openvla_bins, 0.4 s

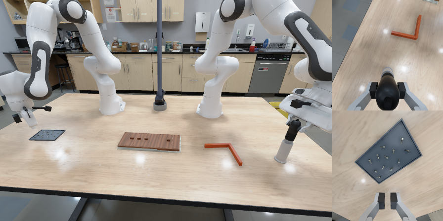R -708 81 824, 2 89 46, 75 29 -59, 9. L 519 63 625, -50 82 27, -27 -44 86, 33. Camera 532, -1 -89 -46

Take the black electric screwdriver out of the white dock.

126 130 140 128 113 120 31 128 128 128 128 128 128 4
